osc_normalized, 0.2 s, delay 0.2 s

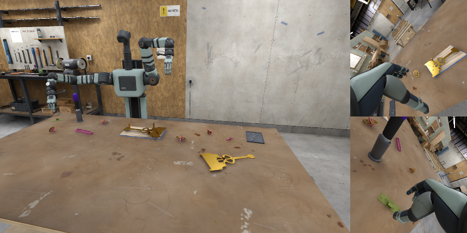R 366 -509 80, 0 0 -100, 93 36 0, 34, tips 13 5 105, 13 68 105, 5 36 63, -9 33 56. L 390 354 366, 0 0 -100, -100 0 0, 81, tips 13 10 103, 18 -89 104, 3 -89 105, -11 -90 102. Base. Camera 1718 446 526, -94 -3 -34, -3 100 0

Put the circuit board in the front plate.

[0.002, 0.002, -0.022, 0.000, 0.000, 0.000, 0.63, -0.001, 0.030, 0.000, 0.000, -0.005, 0.001, 0.000, 0.000, 0.000, 0.000, 0.000, 0.000, 0.000, 0.000, 0.000, 0.000, 0.000, 0.000, -1.00, 0.000, 0.000, 0.000, 0.000, 0.000, 0.000, 0.000, 0.000, 0.000, 0.000, 0.000, 0.000, 0.000, 0.000, 0.000]
